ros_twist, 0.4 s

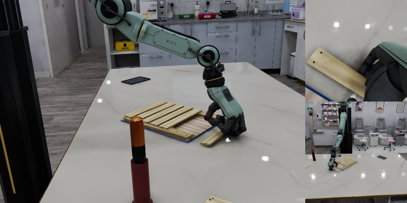R 631 -135 9, -24 23 -94, 68 -65 -34, 32, tips 21 21 132, 22 92 129, 7 52 89, -13 48 79. Base. Camera 398 -1089 445, 0 95 -32, 100 -2 -5

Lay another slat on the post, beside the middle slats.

twist: {linear: {x: 0.016, y: 0.006, z: 0.033}, angular: {x: -0.18, y: -0.19, z: 0.00}}
gripper: {position: 0.030}
thumb: {thumb_x: 0.000, thumb_y: 0.001, thumb_z: -0.004}
index: {index_x: 0.001, index_y: -0.011, index_z: 0.002}
middle: {middle_x: 0.000, middle_y: 0.000, middle_z: 0.000}
ring: {ring_x: 0.000, ring_y: 0.000, ring_z: 0.000}
cmd_vel: {linear: {x: 0.000, y: 0.000}, angular: {z: 0.000}}
